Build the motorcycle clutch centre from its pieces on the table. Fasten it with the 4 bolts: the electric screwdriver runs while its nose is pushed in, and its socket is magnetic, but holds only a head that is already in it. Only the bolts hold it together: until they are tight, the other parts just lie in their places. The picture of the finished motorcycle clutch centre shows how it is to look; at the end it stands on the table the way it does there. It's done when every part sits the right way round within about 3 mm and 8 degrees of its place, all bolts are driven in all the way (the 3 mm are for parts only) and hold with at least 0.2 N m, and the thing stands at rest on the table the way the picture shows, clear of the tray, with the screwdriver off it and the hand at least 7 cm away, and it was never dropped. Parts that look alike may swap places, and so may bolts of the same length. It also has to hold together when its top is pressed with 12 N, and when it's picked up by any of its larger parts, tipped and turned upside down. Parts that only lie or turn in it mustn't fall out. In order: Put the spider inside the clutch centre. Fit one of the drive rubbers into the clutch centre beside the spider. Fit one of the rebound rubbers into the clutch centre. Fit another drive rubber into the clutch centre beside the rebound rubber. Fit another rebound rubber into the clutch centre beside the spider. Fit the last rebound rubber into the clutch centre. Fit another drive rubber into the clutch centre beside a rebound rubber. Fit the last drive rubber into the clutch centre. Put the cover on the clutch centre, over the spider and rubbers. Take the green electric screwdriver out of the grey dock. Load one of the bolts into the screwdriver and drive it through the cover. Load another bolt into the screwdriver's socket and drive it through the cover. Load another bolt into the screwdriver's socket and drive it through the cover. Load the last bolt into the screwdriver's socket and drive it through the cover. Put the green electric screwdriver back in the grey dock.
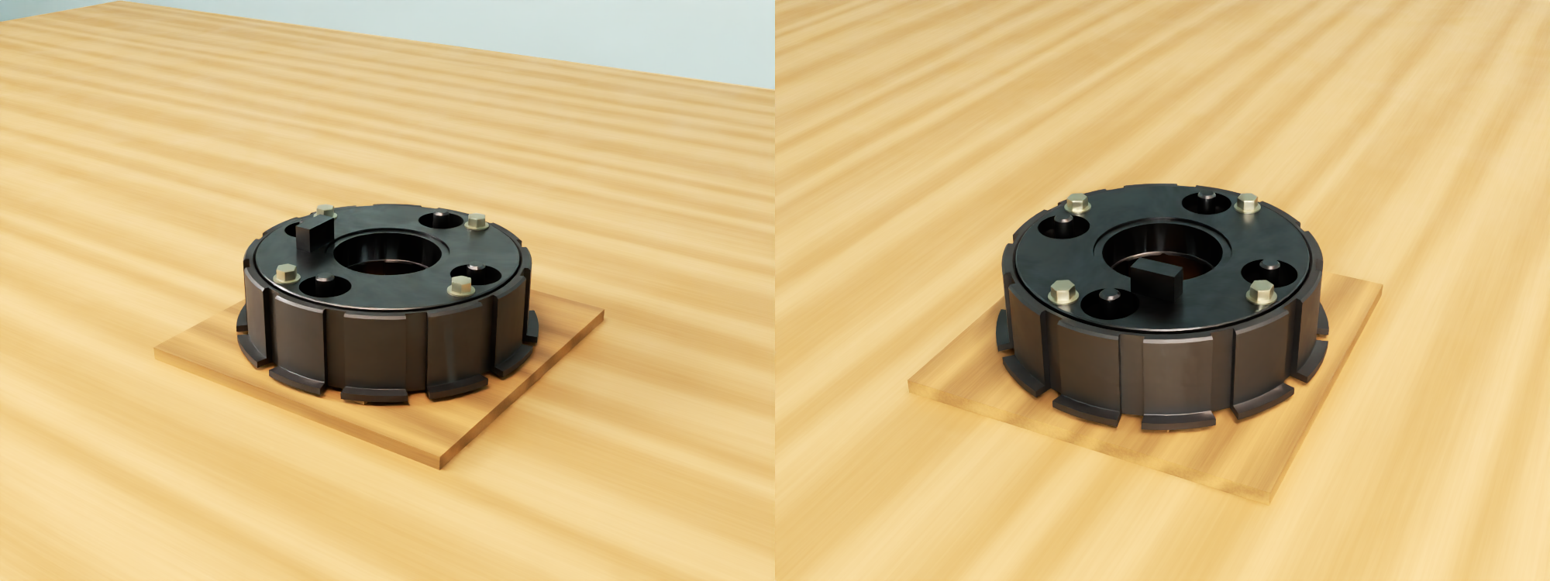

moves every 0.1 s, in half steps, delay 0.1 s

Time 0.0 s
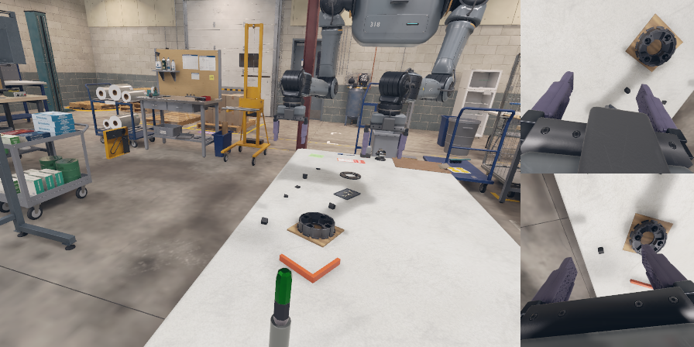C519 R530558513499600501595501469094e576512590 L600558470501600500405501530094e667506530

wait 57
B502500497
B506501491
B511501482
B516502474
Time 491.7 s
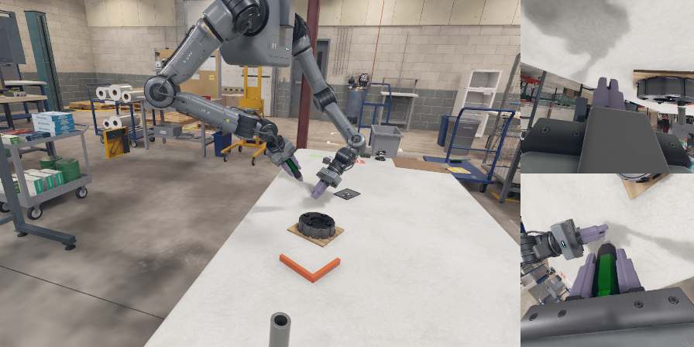C519 R537587511557577528428563473028e423515487 L559620522438572469546500411004e578527599

R504496501522530509500
R503496503520530509500
R503496503520530509500
R504496501520528509500e503500532
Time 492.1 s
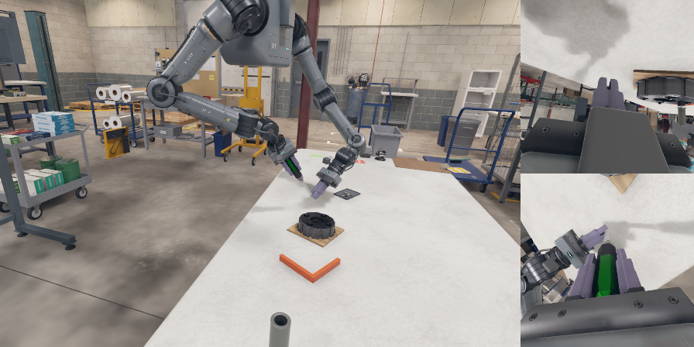C519 R538587511556578527419558499028e423515492 L559620522438572469546501411004e578527599

R504494501520530509500
R505494503520530509500
R505496503520530509500
R506494501518528510500
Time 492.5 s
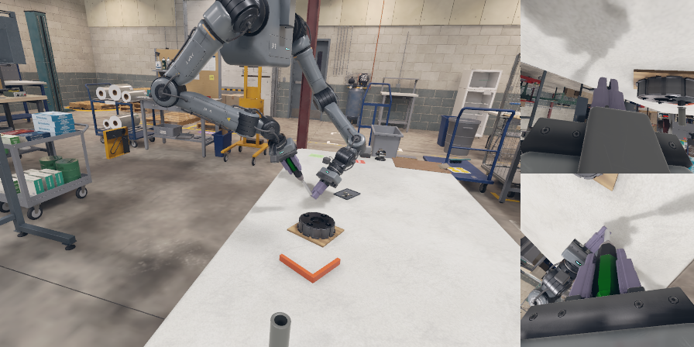C519 R538586512554580526416547528028e425516500 L559620522438572469546500411004e578527599

R505494503514526510500
R505496503511520507500
R504498501508512502500
R502498499504506499500
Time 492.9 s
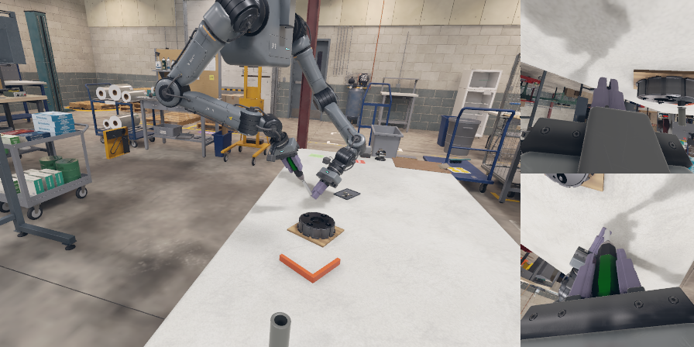C519 R539586512552582525419537546028e426516505 L559620523438572469545501411004e578527599

hold
hold
R502498500500500498500
hold
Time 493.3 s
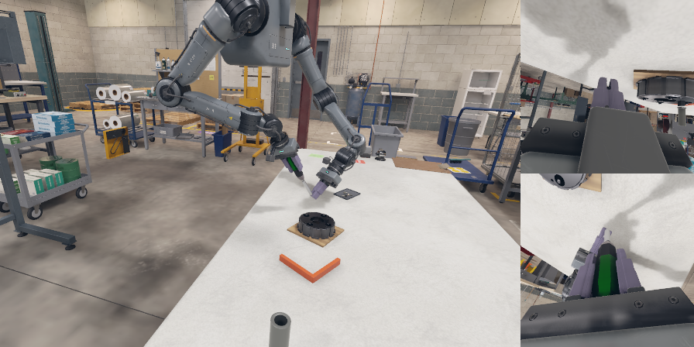C519 R539586512552582525420536547028e426516505 L559620522438572469546500411004e578527599

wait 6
R502498500
hold
L498502500500498500515
hold
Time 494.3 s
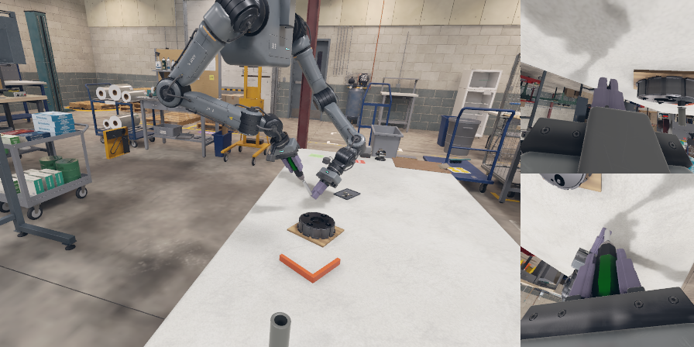C519 R539586512551582525420536547028e426516505 L559620522438572469546500411003e578527599

L500500500500500500500
L500500498
hold
L500500500
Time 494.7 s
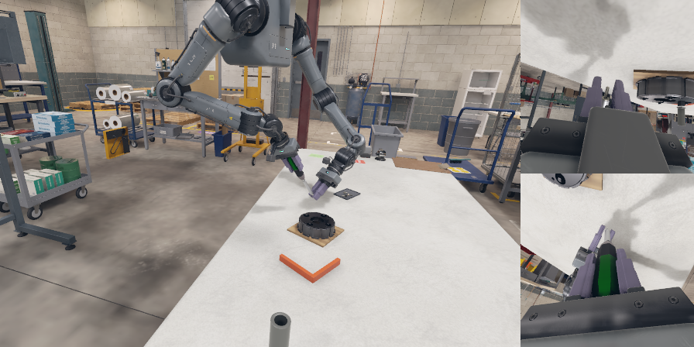C519 R539586512552582525420537547028e426516505 L559620522438572468546500411018e577527599

hold
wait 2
R498496500
R495490497
R491486494
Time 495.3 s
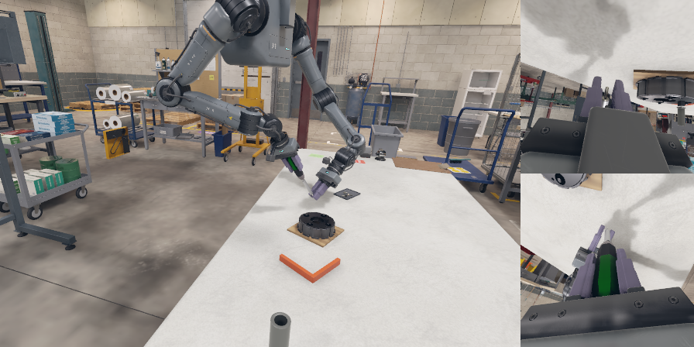C519 R539585512552582525420537547028e426516505 L559620522438572468546500411018e577527599

R489482493
R489482495
R491482496
R495486497
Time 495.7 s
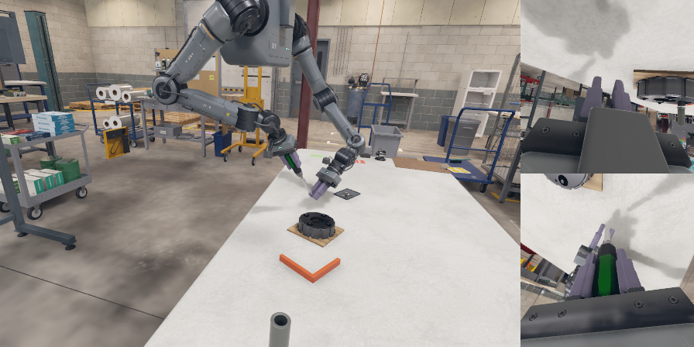C519 R536581511552582525420537547028e423514503 L559620522438572468546500411018e577527599

R497492497
hold
hold
hold
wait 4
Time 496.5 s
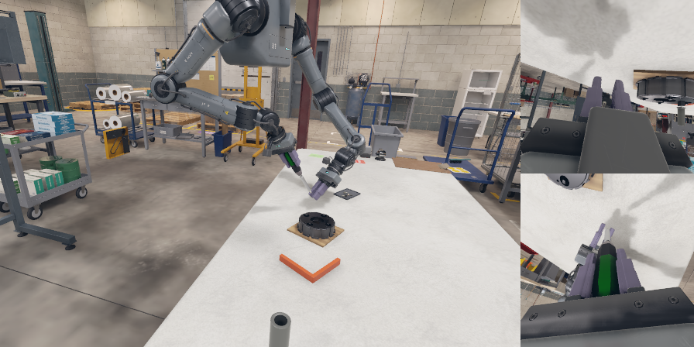C519 R536581510552582525420537547028e423513503 L559620522438572468546500411018e577527599

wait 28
R500496498500502500500 L503500503500500498500
R501494496501504502500 L511498507499502496526
R505492495503510505500e507504514 L520498513498504489500
R511488490504516507500 L532496520498506483500
R515482487506520508500 L542494531499510477500
